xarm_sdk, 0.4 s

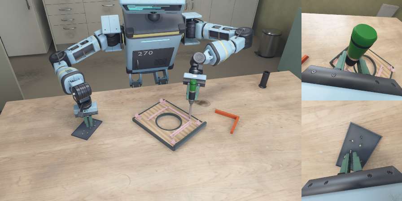R 509 -419 28, 1 0 -100, 4 -100 0, 9. L 576 102 169, 75 -35 -57, -43 -91 0, 31. Base. Camera 1480 -264 876, -79 14 -60, 18 98 -1
right.set_servo_cartesian([508.9, -419.3, 27.9, 180.0, -0.3, 2.6])
right.set_gripper_position(71)
left.set_servo_cartesian([575.5, 101.8, 169.1, -179.8, -55.4, -25.3])
left.set_gripper_position(239)
base.move(0.0, 0.0, 0.0)

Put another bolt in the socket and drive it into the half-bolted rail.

right.set_servo_cartesian([509.4, -417.4, 23.9, 180.1, 0.1, -1.8])
right.set_gripper_position(74)
left.set_servo_cartesian([575.3, 100.8, 167.1, -179.8, -55.5, -25.3])
left.set_gripper_position(0)
base.move(0.0, 0.2, 0.0)
